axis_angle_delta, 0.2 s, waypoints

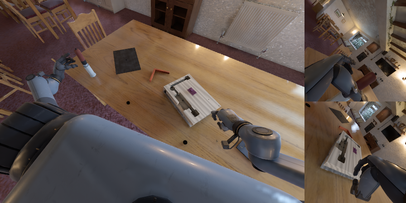R 378 -234 127, 16 -15 -98, 85 52 6, 1, tips 17 34 107, 25 59 109, 6 44 75, -13 40 67. L 438 710 173, 87 -50 2, -50 -87 -1, 87, tips 17 13 122, 29 -106 123, 6 -75 119, -16 -83 121. Base. Head 21 62. Camera 110 23 647, 44 17 -88, 36 -93 0

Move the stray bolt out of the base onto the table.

right rotation: 0.26 0.54 0.80 0.1; gripper: 0.1; thumb: 0.0 0.0 0.0; index: 0.0 -0.1 0.0; middle: 0.0 0.0 -0.1; ring: 0.0 0.1 0.0
left position: 0.0 0.0 0.0; gripper: 7.1; thumb: 0.0 0.0 0.1; index: 0.0 0.0 0.1; middle: 0.0 3.1 -4.3; ring: 0.3 4.2 -5.1
base: 0.0 0.0 0.0
